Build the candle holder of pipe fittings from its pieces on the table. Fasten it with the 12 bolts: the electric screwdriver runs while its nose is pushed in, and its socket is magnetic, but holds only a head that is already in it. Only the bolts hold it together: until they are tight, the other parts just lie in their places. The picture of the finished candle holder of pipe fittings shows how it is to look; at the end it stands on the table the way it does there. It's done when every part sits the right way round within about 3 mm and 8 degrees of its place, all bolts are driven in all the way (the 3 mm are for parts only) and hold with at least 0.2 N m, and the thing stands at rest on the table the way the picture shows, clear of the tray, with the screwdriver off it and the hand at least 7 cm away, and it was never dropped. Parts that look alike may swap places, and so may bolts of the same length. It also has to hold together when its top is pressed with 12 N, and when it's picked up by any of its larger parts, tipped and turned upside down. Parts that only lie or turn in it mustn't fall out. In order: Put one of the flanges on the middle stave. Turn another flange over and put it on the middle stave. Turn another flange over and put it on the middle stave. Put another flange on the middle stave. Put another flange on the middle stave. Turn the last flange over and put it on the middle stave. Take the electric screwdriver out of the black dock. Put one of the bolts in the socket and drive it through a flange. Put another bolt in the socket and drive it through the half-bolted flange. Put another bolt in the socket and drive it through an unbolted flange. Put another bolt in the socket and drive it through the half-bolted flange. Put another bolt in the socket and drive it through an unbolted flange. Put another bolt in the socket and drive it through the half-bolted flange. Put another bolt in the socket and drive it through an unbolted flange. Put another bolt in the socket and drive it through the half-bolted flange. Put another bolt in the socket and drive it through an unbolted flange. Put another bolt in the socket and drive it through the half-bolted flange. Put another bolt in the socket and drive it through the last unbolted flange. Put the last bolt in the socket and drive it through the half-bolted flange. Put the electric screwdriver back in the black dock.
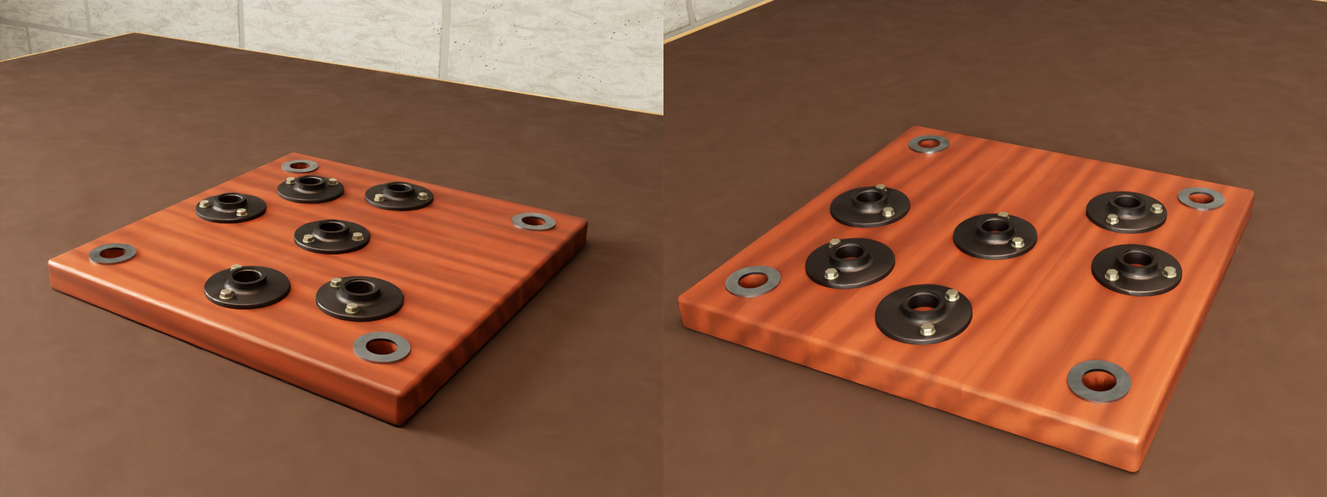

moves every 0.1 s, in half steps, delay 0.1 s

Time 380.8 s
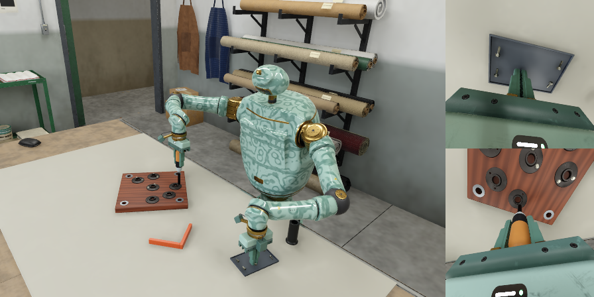C525 R455683600497600499436499577031e445627671 L535714477500600502589499546002e604660496

L501472502
L501474502
L501482502
hold
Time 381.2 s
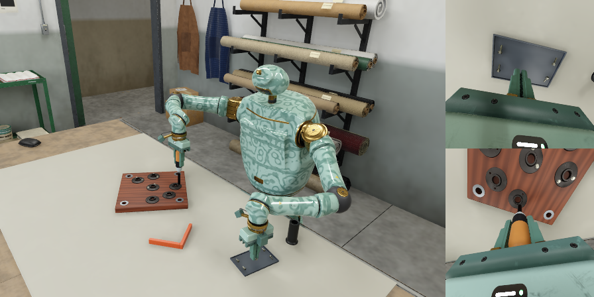C525 R455683600497600499436499577031e445627671 L536709478500600502589499546002e605657495

hold
hold
hold
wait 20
R501502502 L498490501
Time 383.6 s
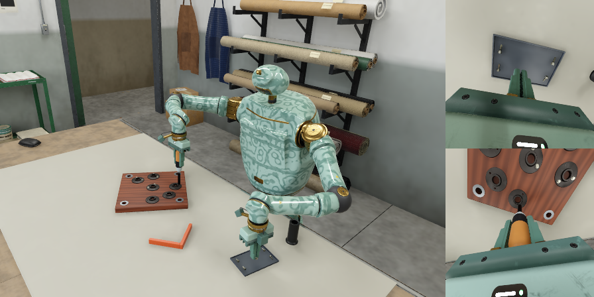C525 R455683600497600499436499577031e445627671 L536709478500600502589499546002e605657495

R499486503 L496472500
R499468503 L491462512504486502500
R499450503 L482462536511456507500
R508440493499500498500 L473468557519430510500
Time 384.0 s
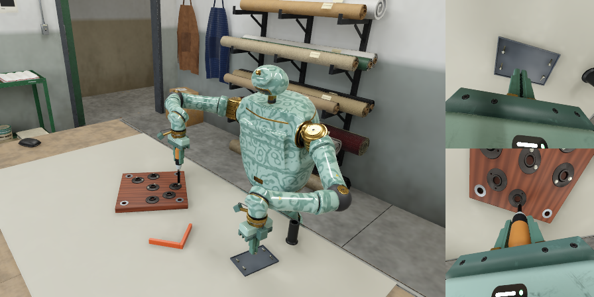C525 R454679601498600499436499577031e445626671 L534703480498600504584499554002e605655494

R521438476494500494500 L468478572527414510500
R535442461490500490500 L464486581532406507500
R552448447485500486500 L461490585537404504500
R562452439479500484500 L460490583542404501500
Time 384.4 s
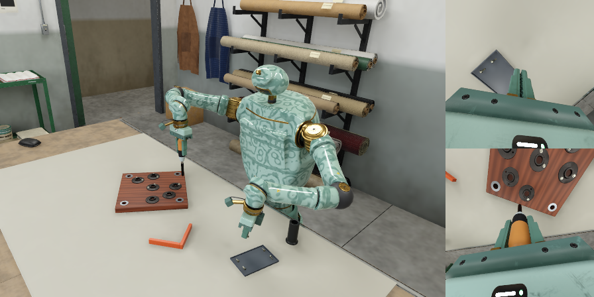C525 R462665593505600492436509576031e445618666 L525698499483596520524484596002e605652494

R564454435478500483500 L460492583546406496500
R563454433480500482500 L460488583549408492500
R565452432480500482500 L460484583551410489500
R561458437481500483500 L461486585555414484500
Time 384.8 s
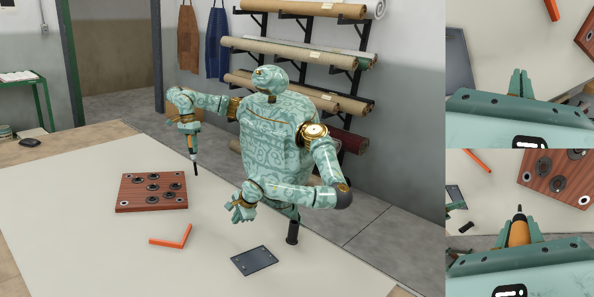C525 R474656580517596479438527574031e446616659 L517696515470589534464456582002e605653494

R549478449484500488500 L461488588558416480500
R533498465489500493500 L461488585560418476500
R519512482493500495500 L461488585565422472500
R509518492 L462488582566426471500
